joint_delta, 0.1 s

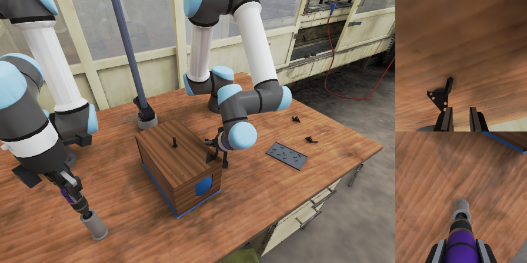R joints -4 -11 117 106 90 56, 464 -315 989, 0 0 -100, 87 50 0, 34. L joints 17 22 108 86 88 169, 370 180 826, -67 17 -73, -39 -91 15, 20. Camera 861 -183 1394, -67 38 -64, 50 87 -2

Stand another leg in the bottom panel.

R500499499499500500490 L521485525554535498500
